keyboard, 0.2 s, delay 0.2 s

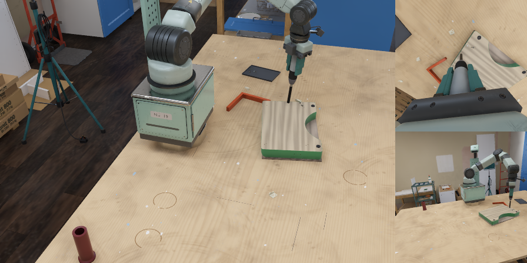R 320 795 1475, -5 100 7, 59 8 -80, 32. Camera 1749, -3 58 81, 100 5 0

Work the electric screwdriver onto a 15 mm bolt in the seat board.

> f1 x32
